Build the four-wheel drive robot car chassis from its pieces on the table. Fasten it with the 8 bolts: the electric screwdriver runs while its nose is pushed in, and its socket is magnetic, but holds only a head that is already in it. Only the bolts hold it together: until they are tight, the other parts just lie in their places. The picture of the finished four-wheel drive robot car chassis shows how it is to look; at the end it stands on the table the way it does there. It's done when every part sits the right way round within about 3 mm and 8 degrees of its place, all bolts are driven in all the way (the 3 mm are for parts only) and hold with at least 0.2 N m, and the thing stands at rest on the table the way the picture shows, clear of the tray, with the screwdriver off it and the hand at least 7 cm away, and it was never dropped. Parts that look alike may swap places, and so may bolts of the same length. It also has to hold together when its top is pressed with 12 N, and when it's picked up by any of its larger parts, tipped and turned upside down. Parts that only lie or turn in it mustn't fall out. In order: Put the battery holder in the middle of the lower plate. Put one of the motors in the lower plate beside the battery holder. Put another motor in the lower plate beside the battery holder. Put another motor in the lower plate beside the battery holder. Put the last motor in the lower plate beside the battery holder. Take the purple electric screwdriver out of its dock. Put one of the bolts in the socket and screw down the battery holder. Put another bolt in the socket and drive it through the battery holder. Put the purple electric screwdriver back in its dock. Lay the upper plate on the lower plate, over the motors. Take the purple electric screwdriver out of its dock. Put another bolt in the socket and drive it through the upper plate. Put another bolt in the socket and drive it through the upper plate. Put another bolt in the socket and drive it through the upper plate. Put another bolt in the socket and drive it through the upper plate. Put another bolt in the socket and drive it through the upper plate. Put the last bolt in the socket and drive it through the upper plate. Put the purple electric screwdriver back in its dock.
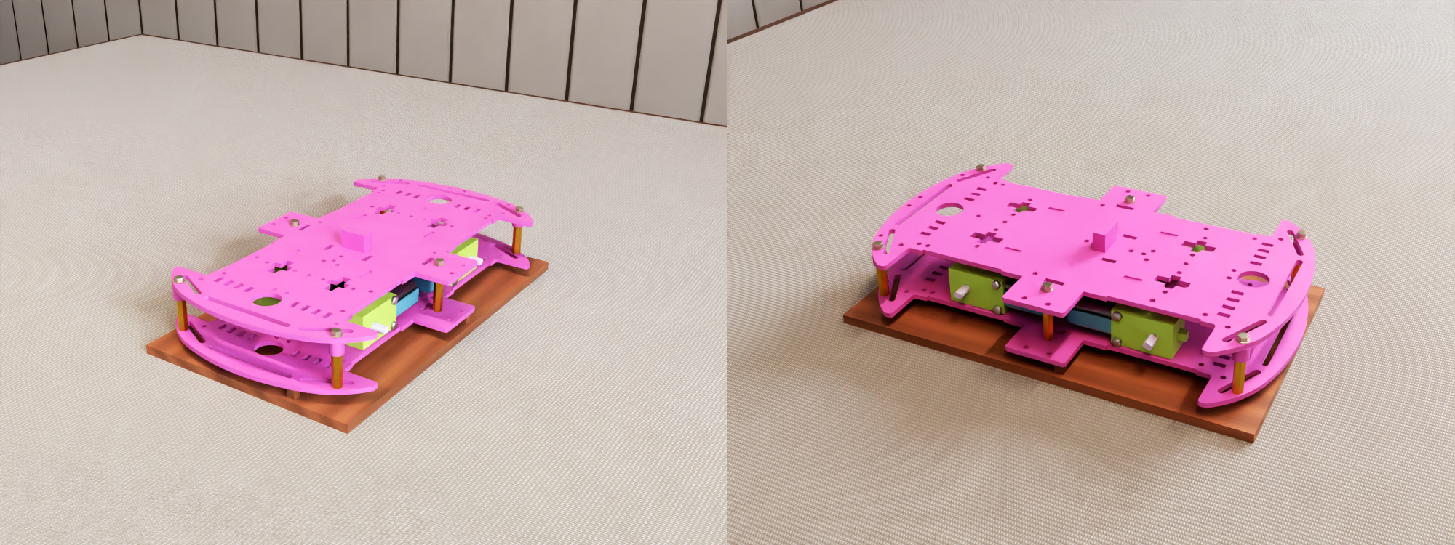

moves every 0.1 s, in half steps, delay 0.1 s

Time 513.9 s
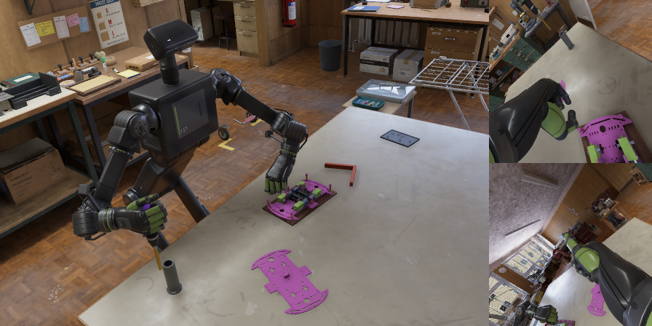C531 R436658477582495557557492418000t567595580i522547577m505543576r489540574l471544574e360703531 L511714556499600500565500576005t518467607i518439608m506456574r490460566l479461559e526692642

hold
hold
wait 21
R500496507
R499498517
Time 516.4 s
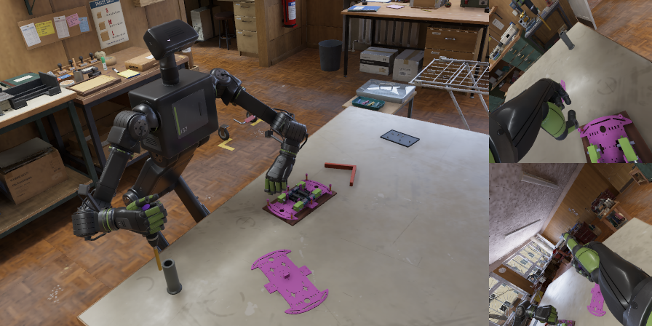C531 R436658477582495557557492418000t567595580i522547577m505543576r489540574l471544574e360703531 L511714556499600500565500576005t518467607i518439608m506456574r490460566l479461559e526692642

R499498532
R498498553499500498500
R500502567
R500512564
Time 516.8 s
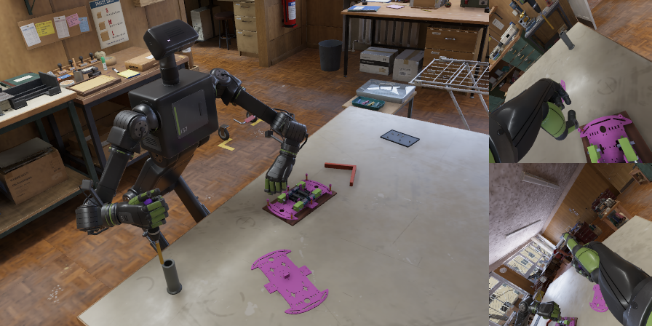C531 R436658486582495557557491418000t567595580i522547577m505543576r489540574l471544574e359706536 L511714556499600500565500576005t518467607i518439608m506456574r490460566l479461559e526692642

R501518549
R501520528
R501514509497498499500
R500506504
